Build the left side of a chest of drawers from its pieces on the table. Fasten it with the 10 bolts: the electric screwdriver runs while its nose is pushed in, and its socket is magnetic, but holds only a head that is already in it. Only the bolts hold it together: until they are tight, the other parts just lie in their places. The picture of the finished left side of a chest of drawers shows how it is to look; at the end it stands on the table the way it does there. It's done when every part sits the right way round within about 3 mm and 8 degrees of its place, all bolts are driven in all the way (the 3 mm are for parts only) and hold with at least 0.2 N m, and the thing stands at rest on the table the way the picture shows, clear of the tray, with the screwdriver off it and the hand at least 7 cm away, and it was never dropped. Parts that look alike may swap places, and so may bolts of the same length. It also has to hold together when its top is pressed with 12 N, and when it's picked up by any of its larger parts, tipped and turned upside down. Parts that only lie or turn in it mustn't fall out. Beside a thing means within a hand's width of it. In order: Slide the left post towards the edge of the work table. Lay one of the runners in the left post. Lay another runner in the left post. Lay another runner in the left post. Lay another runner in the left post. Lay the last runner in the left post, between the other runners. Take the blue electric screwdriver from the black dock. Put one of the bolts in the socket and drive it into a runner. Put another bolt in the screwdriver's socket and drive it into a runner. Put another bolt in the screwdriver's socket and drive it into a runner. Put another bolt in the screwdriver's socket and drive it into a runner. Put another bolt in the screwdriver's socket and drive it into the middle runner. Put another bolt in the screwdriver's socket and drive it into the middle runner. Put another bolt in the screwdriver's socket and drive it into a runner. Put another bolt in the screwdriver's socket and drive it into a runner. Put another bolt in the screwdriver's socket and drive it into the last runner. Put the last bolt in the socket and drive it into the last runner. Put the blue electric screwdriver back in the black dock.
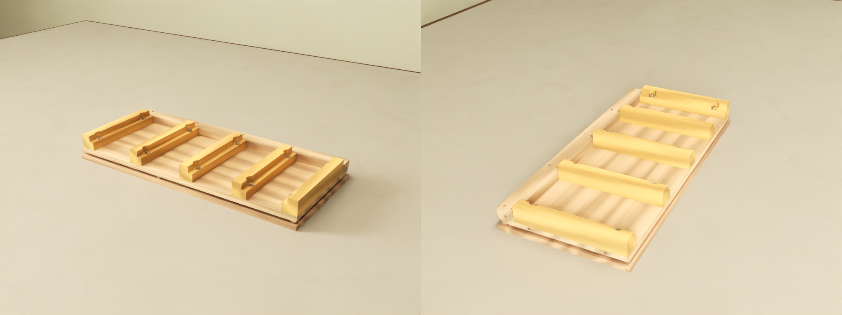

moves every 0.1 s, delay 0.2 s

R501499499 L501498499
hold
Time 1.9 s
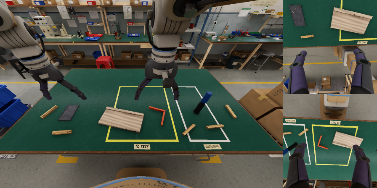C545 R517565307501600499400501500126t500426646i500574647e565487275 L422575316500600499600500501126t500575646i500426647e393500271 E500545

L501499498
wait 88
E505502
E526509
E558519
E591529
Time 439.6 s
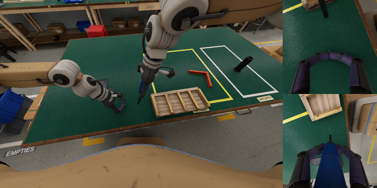C558 R505586307482598498483495402024t500480646i500521647e570506295 L480624306553584509497512401000t500507629i500494630e390551286 E500557

L512501497500496484500
L511500497500497484500e491517482
L512500497500497483500
L513501497500497483500
L513502497499497484500
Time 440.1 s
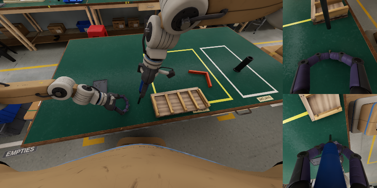C558 R505587307482598498483495402024t500480646i500521647e570507295 L487625306574566513507511401000t500507629i500494630e385562277 E500557

L512500498499497484500
L512500498499498483500
L512501498499498484500
L513501498499498484500
L512501497499498485500i500505497
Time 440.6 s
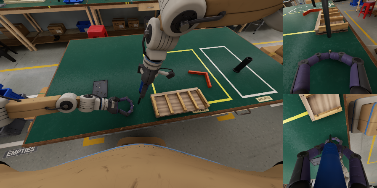C558 R505588307482598498483495402024t500480646i500521647e570507296 L493625305590541515514505401000t500507629i500494630e386573270 E500557

L510501498499499488500
L508501499499499492500
L507501499500499495500
L504501498
L502501498e504500503
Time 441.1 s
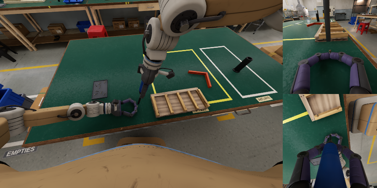C558 R505588307482598498483495402024t500480646i500521647e570507296 L499626305596521517517499402000t500507629i500494630e390581267 E500557

L502500499
L501499500500500500500
L501499499
hold
hold
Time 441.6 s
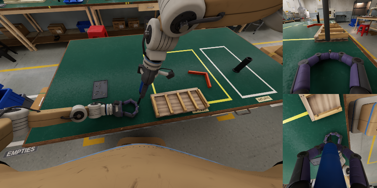C558 R505588307482598498483495402024t500480646i500521647e570507296 L499627305597519517518499402000t500507629i500494630e391581268 E500557

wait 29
R502500498
R502503496
R501508496
R500511496
R500508497
R500504498
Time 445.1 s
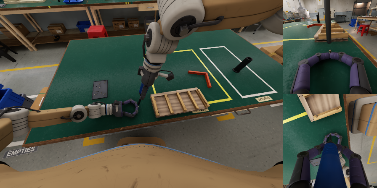C558 R505591306482598498483495402024t500480646i500521647e569510297 L499627305597520517518500402000t500507629i500494630e391581268 E500557

R500501499
R501500500
R501500500
R501500499
R501500499
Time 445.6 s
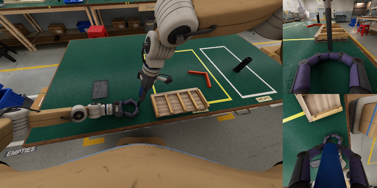C558 R504594306482598498483495402024t500480646i500521647e569511297 L499627305597520517518500402000t500507629i500494630e391581268 E500557

hold
R501500498
R501500498
R501501499
R501502499
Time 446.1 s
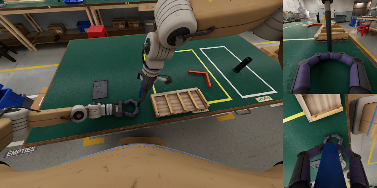C558 R504595306482598498483495402024t500480646i500521646e569512297 L499627305597520517518500402000t500507629i500494630e391581268 E500557

R500503499
R500504498
R500504498
R500503498
R500503498
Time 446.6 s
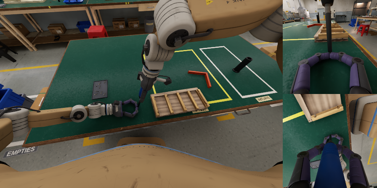C558 R504596306482598498483495402024t500480646i500521646e569512298 L499627305597520517518500402000t500507629i500494630e391581268 E500557

hold
hold
R501502499
R502500499
R502496499
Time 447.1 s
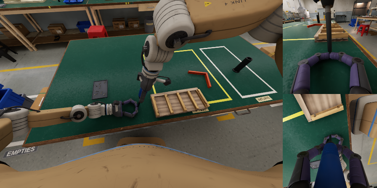C558 R504596306482598498483495402024t500480646i500521646e568513298 L499627305597520517518500402000t500507629i500494630e391581268 E500557

R503493499
R503491498
R503488499 Li500506496
R503486499 L500499499
R502485500
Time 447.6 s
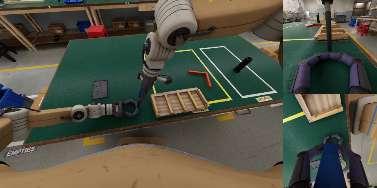C558 R505594306482598498483495402025t500480646i500521647e569511297 L500627305597519517517499402000t500507629i500494630e391581268 E500557

R501485500 Li500503498
R500490500 Lt500498499i500503499
R501498499
hold
Lt500498499i500504498
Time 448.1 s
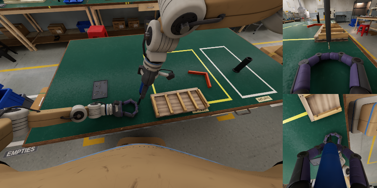C558 R505588306482598498483495402024t500480646i500521647e570508296 L499627305597520517518500402000t500506629i500495629e391581268 E500557

hold
hold
hold
hold
hold
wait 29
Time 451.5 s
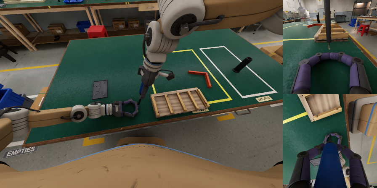C558 R505589306482598498483495402024t500480646i500521647e570508296 L499627305597520517518500402000t500506629i500496629e391581268 E500557

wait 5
R501497499
R502494499 L501497499
R504491498 L500496498i500502499
R509489495501500498500 L500495498i500503498
R515488491501500496500 L500494498
R523488486501500494500 L499493499t500499500i500501500
R529490483501500493500e511484492 L500491499t500503501i500497501
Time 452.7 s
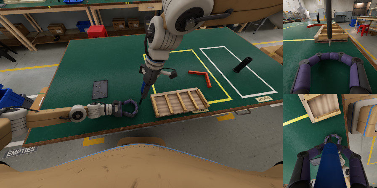C558 R509585305485599499483496401024t500480646i500521647e572505295 L499625305597520517518499402000t500506629i500496629e390581267 E500557

R533493482501500492500e511481490 L504487500t500504501i500495501
R533497482501500492500e509481489 L510483501500500502500i500495501
R527501485500500493500 L518479502499500506500
R519504490500500495500 L526479503498500510500
R510505494500500497500 L530485502497500513500
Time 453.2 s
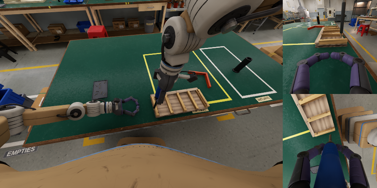C558 R524584297498600501483501401024t500480646i500521647e578497291 L503619306596523517518500402002t500510630i500491630e390578270 E500557

R505506497 L529491501497500515500
R502504498 L523496501498499514500
R501501498 L516500501499499511500
R500500498 L509502500499500506500
L503502500
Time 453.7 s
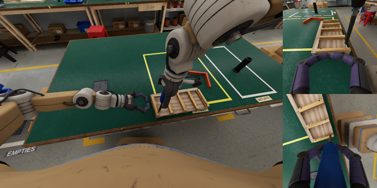C558 R527587295501600501483501402024t500480646i500521647e578499291 L516616307588545517519500402003t500510630i500490631e400573282 E500557

L501500499500500501500
R500497499 L500499499
hold
L500499499
hold
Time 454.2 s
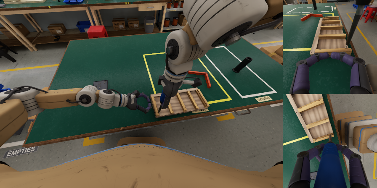C558 R527587295501600501483501401024t500480646i500521647e578499291 L516617307586548516519499402003t500510630i500490631e402573283 E500557

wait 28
R500499499
R499500499
R499500499
R500500499
R501500499
R501500499
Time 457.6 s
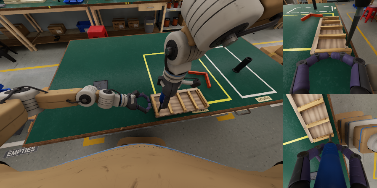C558 R526588295501600501483501402025t500480646i500521647e577499292 L516617307586548516519499402003t500510630i500490631e402573283 E500557

R501501499
R500501499
R500501499
R500501499
R500501499
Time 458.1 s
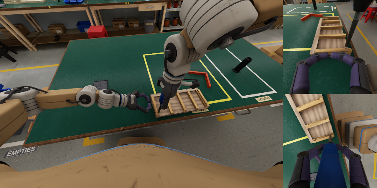C558 R526590295501600501483501401025t500480646i500521647e577500292 L516617307586548516519499402003t500510630i500490631e402573283 E500557

R501501499
hold
hold
hold
hold
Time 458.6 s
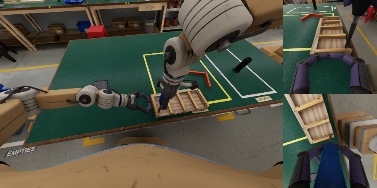C558 R527591295501600501483501401025t500480646i500522647e577501293 L516617307586548516519499402003t500510630i500490631e402573283 E500557

hold
hold
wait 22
R500500499
R500503499
R500505499
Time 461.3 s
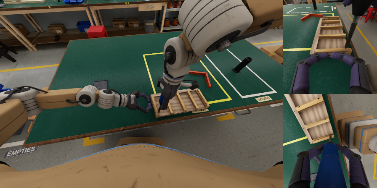C558 R527591295501600501483501401025t500480646i500522647e577501293 L516617307586548516519499402003t500510630i500490631e402573283 E500557

R501506499
hold
hold
hold
hold
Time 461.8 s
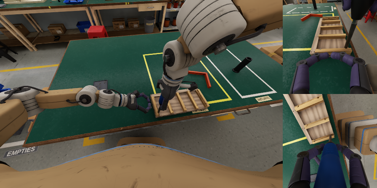C558 R527593296501600501483501401024t500480646i500521646e576502294 L516617307586548516519500402003t500510630i500490631e402573284 E500557

hold
hold
hold
R501503499
hold
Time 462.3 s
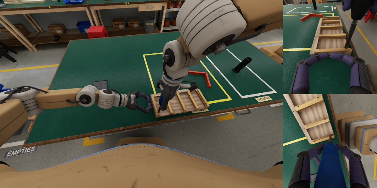C558 R527593296501600501483501401024t500480646i500521646e576502294 L516617307586548516519499402003t500510630i500490631e402573284 E500557

hold
hold
hold
hold
R501503498
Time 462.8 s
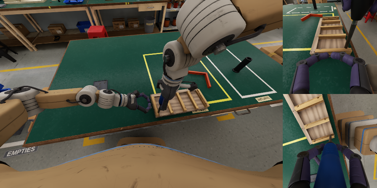C558 R527593296501600501483501401024t500480646i500521646e576503294 L516617307586548516519499402003t500510630i500490631e402573284 E500557

hold
R501503499
hold
hold
hold
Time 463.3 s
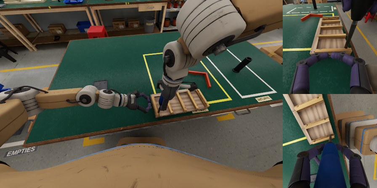C558 R527593296501600501483501401024t500481646i500521646e576503294 L516617307586548516519500402003t500510630i500490631e402573284 E500557

hold
hold
R501503499
hold
hold
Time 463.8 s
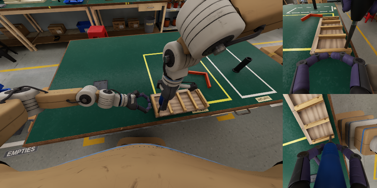C558 R527593296501600501483501401024t500481646i500521646e576503294 L516617307586548516519500402003t500510630i500490631e402573284 E500557

hold
R501503498
hold
R501503499
hold
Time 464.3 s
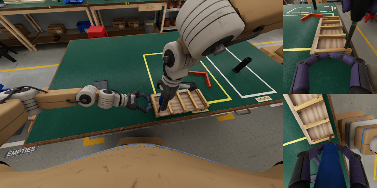C558 R527593295501600501483501402024t500480646i500521646e576503294 L516617307586548516519500402003t500510630i500490631e402573284 E500557

hold
hold
hold
R501503499
hold
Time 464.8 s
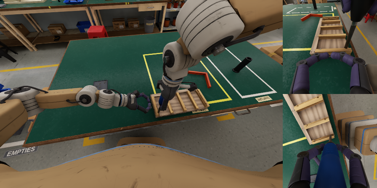C558 R527593296501600501483501401024t500481646i500522646e576503294 L516617307586548516519499402003t500510630i500490631e402573284 E500557

R501503498
hold
hold
R501503499
hold
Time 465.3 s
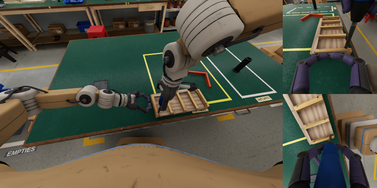C558 R527594295501600501483501402024t500480646i500521646e576503294 L516617307586548516519499402003t500510630i500490631e402573284 E500557

hold
hold
R501503499
hold
hold
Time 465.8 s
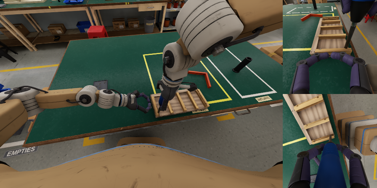C558 R527594296501600501483501401024t500481646i500521646e576503294 L516617307586548516519499402003t500510630i500490631e402573284 E500557

hold
R501503498
hold
hold
R501503499
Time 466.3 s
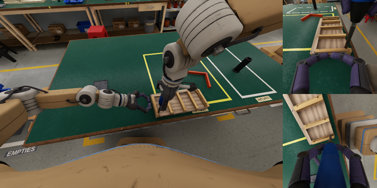C558 R527594295501600501483501402024t500480646i500521646e576503294 L516617307586548516519500402003t500510630i500490631e402573284 E500557

hold
hold
hold
hold
hold
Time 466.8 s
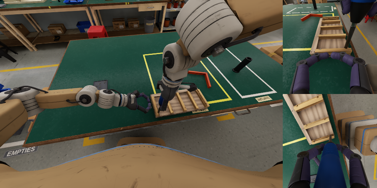C558 R527594296501600501483501401024t500480646i500521646e576503294 L516617307586548516519500402003t500510630i500490631e402573284 E500557

R500503499
hold
R501503499
hold
hold
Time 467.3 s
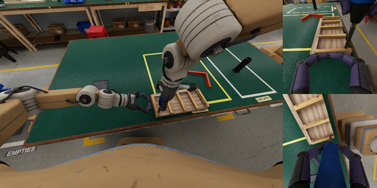C558 R526594296501600501483501401024t500481646i500521646e576503294 L516617307586548516519500402003t500510630i500490631e402573284 E500557

hold
hold
Re504550519
hold
hold
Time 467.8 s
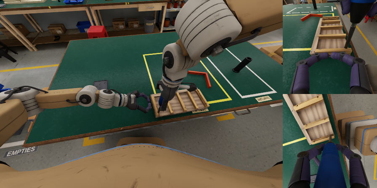C558 R526594296501600501483501401024t500481646i500522646e577511298 L516617307586548516519500402003t500510630i500490631e402573284 E500557

hold
hold
hold
hold
hold
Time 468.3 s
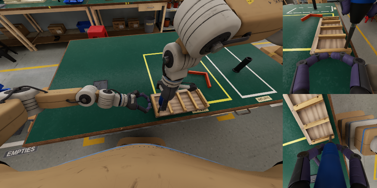C558 R526594296501600501483501401024t500481646i500521647e577515299 L516617307586548516519500402003t500510630i500490631e402573284 E500557

hold
hold
hold
hold
hold
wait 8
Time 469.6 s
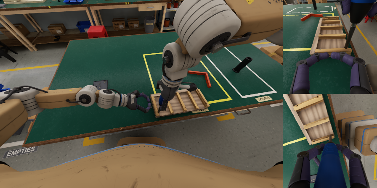C558 R526594296501600501483501401024t500481646i500521647e577515299 L516617307586548516519500402003t500510630i500490631e402573284 E500557

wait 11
R504503499500500502500 L499497499
R508503500499500506500e521503499 L497495500e498493503
R513504501499500510500e537503496 L492493504500501501500
R517504502498500514500e550505491 L485491508500502502500
R518505502497500515500e555509486 L477491514500503504500
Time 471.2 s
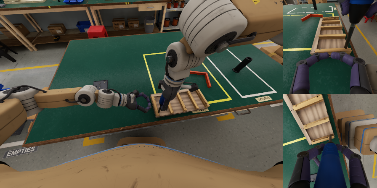C558 R528594296495600500483499401024t500481646i500522647e587515298 L515616307586548516518500402003t500510630i500490631e400570284 E500557

R519505502497500516500 L469491520499504505500
R517505502498500514500 L462492523499505508500
R515505501498500512500 L458493524499507512500
R510501500499500508500 L456495519500510517500
R505496500499500504500 L456496513501512522500e505458514
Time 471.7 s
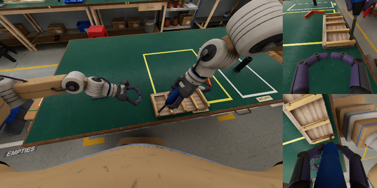C558 R536594297468595495485489402024t500481646i500522647e613522288 L499611317582557510511500401003t500510630i500490631e392557286 E500557

R502493499 L454496506501514527500
R500490499 L451495501502517531500
R498487498501500497500 L451497499505519534500
R496484498501500496500 L452498499508520534500t500501500i500499500
R496485499501500497500 L454500502510523530500e528466511
